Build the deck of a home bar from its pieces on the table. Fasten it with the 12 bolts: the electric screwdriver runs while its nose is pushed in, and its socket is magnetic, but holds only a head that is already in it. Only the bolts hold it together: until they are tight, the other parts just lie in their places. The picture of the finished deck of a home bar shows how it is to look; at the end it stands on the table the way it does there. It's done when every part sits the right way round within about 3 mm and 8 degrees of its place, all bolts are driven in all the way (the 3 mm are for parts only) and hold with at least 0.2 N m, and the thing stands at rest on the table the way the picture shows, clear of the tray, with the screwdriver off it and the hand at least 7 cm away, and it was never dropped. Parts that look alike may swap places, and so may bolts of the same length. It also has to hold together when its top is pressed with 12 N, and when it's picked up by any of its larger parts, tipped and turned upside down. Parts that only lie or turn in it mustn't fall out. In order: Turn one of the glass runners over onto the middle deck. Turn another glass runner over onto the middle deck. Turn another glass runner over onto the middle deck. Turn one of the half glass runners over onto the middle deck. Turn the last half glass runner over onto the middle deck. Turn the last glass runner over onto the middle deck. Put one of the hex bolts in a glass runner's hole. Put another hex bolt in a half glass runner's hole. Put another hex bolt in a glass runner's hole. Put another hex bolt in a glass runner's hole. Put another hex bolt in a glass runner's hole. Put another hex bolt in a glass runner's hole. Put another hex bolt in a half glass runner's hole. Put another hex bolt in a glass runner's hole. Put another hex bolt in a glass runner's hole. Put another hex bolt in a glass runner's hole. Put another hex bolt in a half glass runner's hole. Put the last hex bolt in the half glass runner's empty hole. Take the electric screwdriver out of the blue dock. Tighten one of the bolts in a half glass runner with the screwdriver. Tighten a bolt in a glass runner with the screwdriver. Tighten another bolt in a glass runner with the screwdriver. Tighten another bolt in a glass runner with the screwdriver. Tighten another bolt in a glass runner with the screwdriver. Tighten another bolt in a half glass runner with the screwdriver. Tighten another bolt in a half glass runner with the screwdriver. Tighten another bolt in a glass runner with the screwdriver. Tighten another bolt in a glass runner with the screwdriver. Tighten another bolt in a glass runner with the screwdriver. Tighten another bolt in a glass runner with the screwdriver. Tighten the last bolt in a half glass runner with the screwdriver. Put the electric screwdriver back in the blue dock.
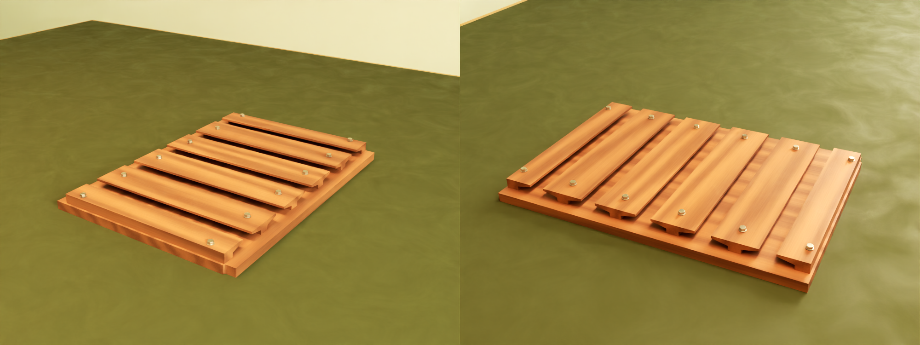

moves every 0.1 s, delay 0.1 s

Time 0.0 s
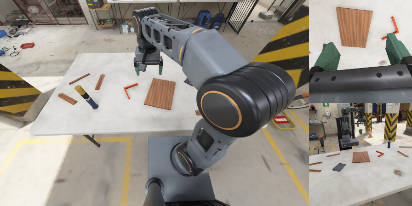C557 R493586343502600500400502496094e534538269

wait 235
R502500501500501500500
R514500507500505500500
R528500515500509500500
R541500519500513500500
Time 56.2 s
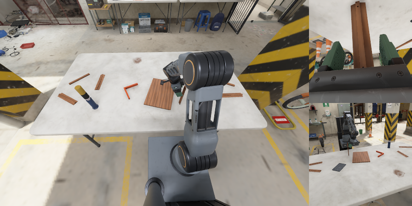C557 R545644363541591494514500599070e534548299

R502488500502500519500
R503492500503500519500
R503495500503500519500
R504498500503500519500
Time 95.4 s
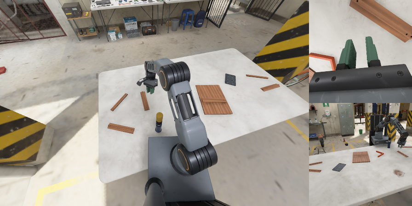C557 R491659372498593464421521557023e518572320

R491508496495481505500
R491508497494481506500
R491509497494482506500
R490510496494482506500
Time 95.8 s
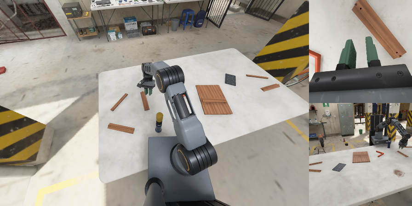C557 R487663370502589455406517529023e515578323

R491510496495482506500
R491512497494482506500
R491513497494482505500
R491515497495481505500
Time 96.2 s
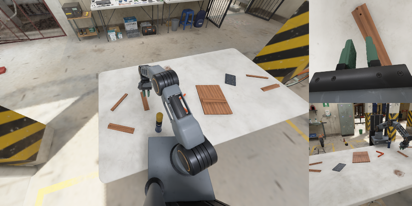C557 R483668369507586449400510502023e511585325

R492517497495482506500
R492520497495483505500
R494520498496489503500
R497516499498494502500
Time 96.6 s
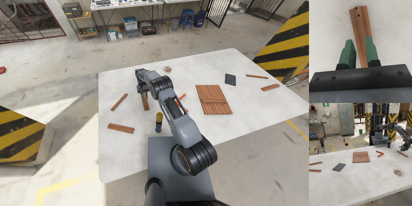C557 R479675368515582445403502477023e507595327

R500509500
hold
hold
R500500500
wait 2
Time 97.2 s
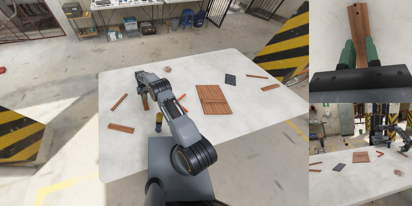C557 R479678368515582445404500474023e506600327

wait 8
R500502500
R500505500
R500507501
R500507501
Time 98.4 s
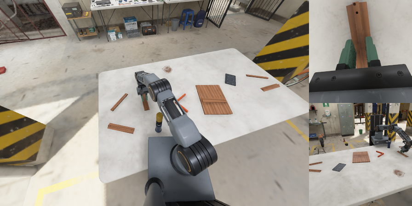C557 R479680368515582445403500474023e506600327

R500505500
R500503500
R500502500
R500502500
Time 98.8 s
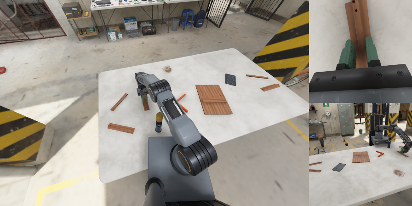C557 R479682368515582445403500474023e506602328

R500501499500500500485
hold
R500500500
hold
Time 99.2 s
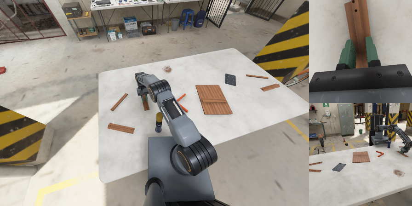C557 R479682368515582445403500474023e506602328

hold
hold
hold
hold
R500501500500500500496
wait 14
R500500500
R501491499502501499500
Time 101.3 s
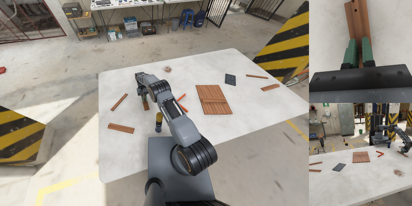C557 R479682368515582445404500474011e506603328

R502477497504503498500
R502469495509506497500
R503470493513508496500
R503476492516509494500
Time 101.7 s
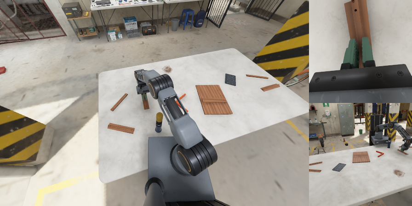C557 R480673366515586451402505480011e506592325

R504480492516510494500
R504484492516510494500
R504486492516510494500
R504487492516510494500
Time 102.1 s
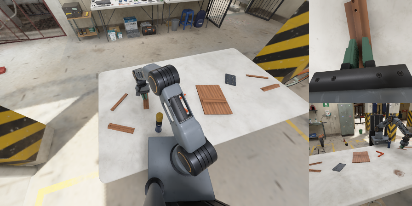C557 R481665363517594471401517496011e508573316

R504488493516510494500
R504489493516510494500
R504490493516510494500
R504491493517510494500
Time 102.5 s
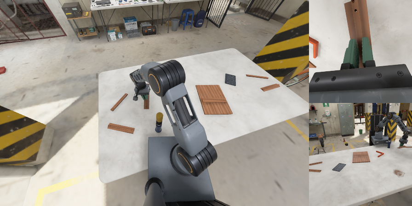C557 R483661360522597491404524516011e509563308

R504492494516510494500
R504494494516510493500
R505494494516510493500
R505495493517510494500
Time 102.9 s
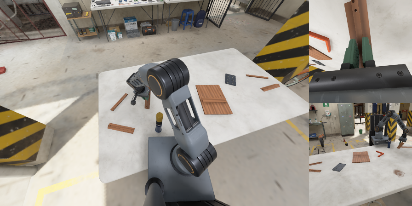C557 R485658357531594510410526535011e509557301

R505495494517510494500
R505496495516510494500
R504497495516511494500
R505498495517511494500
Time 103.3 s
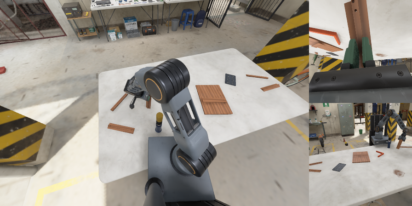C557 R487656355542587527418522553011e508554296

R506498495516510494500
R506500495516510494500
R506502495516510494500
R505505495517510493500
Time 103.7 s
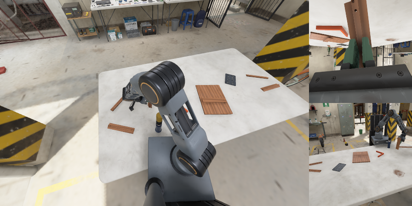C557 R489655353553575540429514569011e504555293

R505508496517510494500
R505512496514509495500
R504516497510507496500
R503516499506504498500
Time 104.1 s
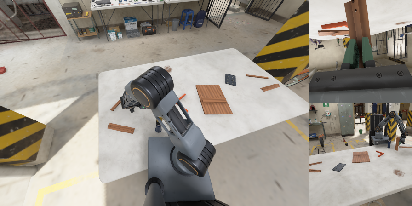C557 R491659351564560547439503579011e498560295

R501513500
R501508500501500500500
hold
hold
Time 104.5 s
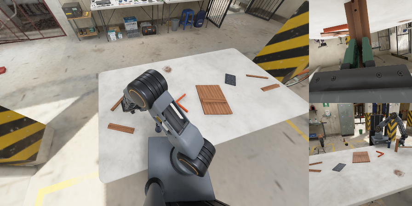C557 R492664351566558548441500581011e495564297

hold
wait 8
R500501500
R500502500
R500503500
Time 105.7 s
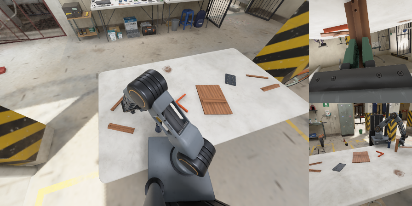C557 R491664351566558548441500581011e494564297

R500503500
hold
R500502500
R500500500
hold
